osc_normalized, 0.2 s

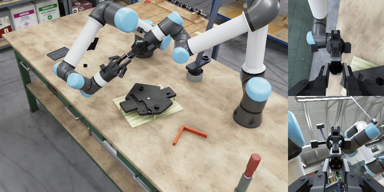R 446 -131 245, -66 38 65, 15 91 -38, 25. L 413 -113 276, 66 -38 -65, -73 -15 -66, 25. Camera 1241 849 1063, -53 -55 -64, -74 67 4

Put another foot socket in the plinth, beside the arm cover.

[0.000, 0.000, 0.000, 0.000, 0.000, 0.000, 1.00, 0.000, 0.000, 0.000, 0.000, 0.000, 0.000, 1.00]
